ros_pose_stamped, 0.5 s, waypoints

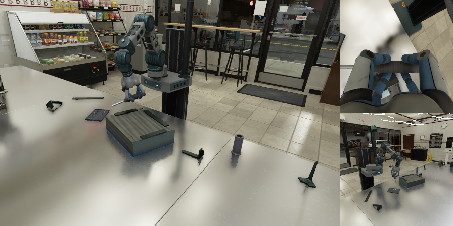R 462 190 884, -37 -6 -93, -30 95 6, 43, tips 0 -31 155, 32 0 155, 0 31 155, -31 0 155. Base. Camera 1299 1162 1358, -70 -58 -41, -65 76 5
pose: {position: {x: 0.4617, y: 0.1896, z: 0.8840}, orientation: {x: 0.155, y: -0.969, z: -0.001, w: 0.191}}
gripper: {position: 0.0429}
thumb: {thumb_x: 0.0000, thumb_y: -0.0313, thumb_z: 0.1550}
index: {index_x: 0.0316, index_y: 0.0000, index_z: 0.1554}
middle: {middle_x: 0.0000, middle_y: 0.0306, middle_z: 0.1552}
ring: {ring_x: -0.0313, ring_y: 0.0000, ring_z: 0.1553}
base: {forward: 0.0000, left: 0.0000, turn_left: 0.000}

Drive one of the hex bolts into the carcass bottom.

pose: {position: {x: 0.4665, y: 0.1425, z: 0.8675}, orientation: {x: 0.205, y: -0.951, z: 0.052, w: 0.225}}
gripper: {position: 0.0280}
thumb: {thumb_x: 0.0000, thumb_y: -0.0119, thumb_z: 0.1464}
index: {index_x: -0.0013, index_y: 0.0010, index_z: 0.1374}
middle: {middle_x: 0.0000, middle_y: -0.0014, middle_z: 0.1376}
ring: {ring_x: 0.0004, ring_y: 0.0010, ring_z: 0.1383}
